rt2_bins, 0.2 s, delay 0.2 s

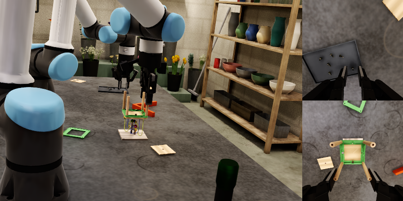R 406 -67 140, 0 0 -100, 6 100 0, 72. L 464 520 42, -1 0 -100, 91 -41 -1, 26. Camera 67 -1169 439, 30 92 -26, 95 -28 10

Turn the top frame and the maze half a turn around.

0 127 127 127 128 128 87 69 128 128 128 128 128 128 177
